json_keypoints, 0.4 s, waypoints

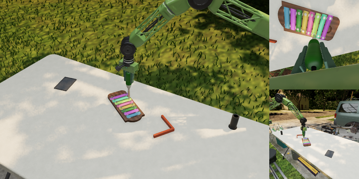R 1035 82 156, -1 -1 -100, 90 -45 0, 36. Base. Camera 813 1473 1123, 11 -80 -59, -99 -14 1
{"arm": {"points": [1036.0, 82.8, 276.1, 1010.1, 94.4, 156.2, 1060.2, 69.5, 156.0]}, "base": [0.0, 0.0, 0.000]}

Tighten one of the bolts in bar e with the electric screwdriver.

{"arm": {"points": [1033.8, 84.5, 272.0, 1016.3, 94.3, 152.0, 1051.3, 74.3, 152.0]}}
